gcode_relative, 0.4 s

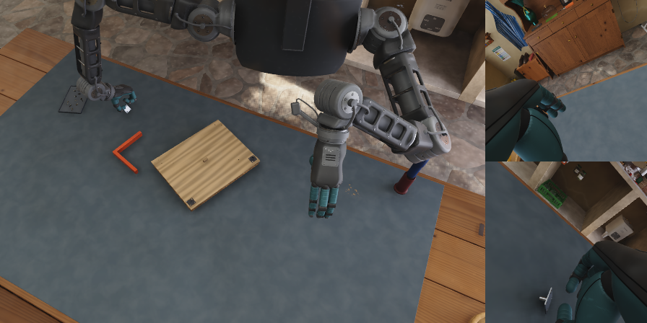R -1 -614 30, 6 14 -99, -91 41 0, 8, tips 17 31 107, 18 63 108, 7 43 74, -10 40 66. L 517 73 416, 0 0 -100, -100 0 0, 96, tips 15 12 123, 21 -106 124, 4 -106 125, -13 -107 122. Base. Camera 944 -46 1172, -54 -6 -84, -11 99 0

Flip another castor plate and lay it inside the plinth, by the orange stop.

T1 G91 G1 X-5.4 Y-9.3 Z0.4 A15.2 B-6.6 C-1.1 S13.8
T1 M100 (thumb) -0.1 -3.7 -0.2
T1 M100 (index) -0.5 4.2 0.0
